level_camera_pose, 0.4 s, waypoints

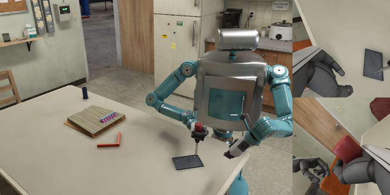R 298 720 1042, 76 2 -65, -65 6 -76, 0, tips 35 65 102, 20 39 66, 6 39 65. L 359 721 935, -10 68 73, 66 -50 56, 14, tips 15 -26 124, 15 -68 125, 7 -44 74. Base. Camera 899, -1 43 90, 100 3 0
R574680510576502435435506424000t500500500i500500500m500500500 L590680484490568573566450556014t500500500i500500500m500500500 B500500500

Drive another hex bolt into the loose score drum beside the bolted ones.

R574686508565502424424506435000t499501500i501509492m500508492
